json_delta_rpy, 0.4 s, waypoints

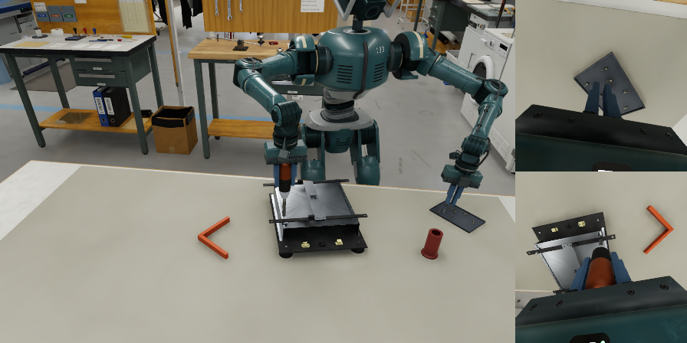R 568 -362 235, -1 1 -100, 0 -100 -1, 34. L 483 242 45, 5 -13 -99, 36 93 -11, 8. Base. Camera 1438 -528 822, -84 9 -53, 11 99 -2

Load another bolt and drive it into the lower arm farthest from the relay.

{"right": {"position": {"x": -0.4, "y": 0.2, "z": 1.0}, "rotation": {"roll": -0.1, "pitch": 0.0, "yaw": 0.0}, "grip": 0.00}, "left": {"position": {"x": -13.5, "y": -0.1, "z": -4.2}, "rotation": {"roll": 1.4, "pitch": -6.2, "yaw": -35.3}}}
